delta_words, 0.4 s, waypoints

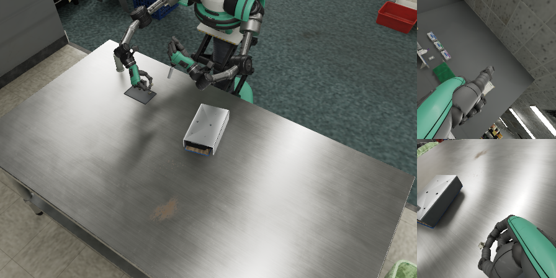R -290 1251 1375, 75 66 8, -17 30 -94, 0, tips 19 41 105, 19 55 107, 6 45 63, -10 43 56, -22 42 51. L -141 953 1349, -18 -39 90, 86 39 34, 0, tips 66 -95 80, 22 -46 79, 5 -43 77, -11 -40 74, -28 -42 73. Base. Camera 1349, 0 77 63, 100 1 0

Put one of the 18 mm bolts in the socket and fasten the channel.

R right 67 up 32 near 26 tipaway 1 cw 11 tipright 23t502512493i504486490r500500500l501500501 L up 1 away 1 tipaway 0t497499500i500500496m500499496r500499497l500500499
